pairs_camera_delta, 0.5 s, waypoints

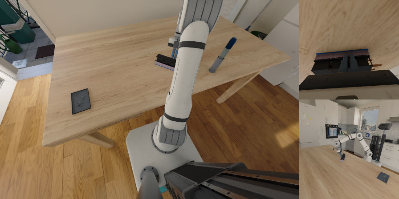R 166 -287 722, -14 76 63, 89 38 -26, 6. Base. Camera 1276, 0 -51 -86

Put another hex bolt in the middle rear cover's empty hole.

position x=+0 y=+1 z=+1 grip=-1 | base forward=+0 left=+0 turn_left=+0.0
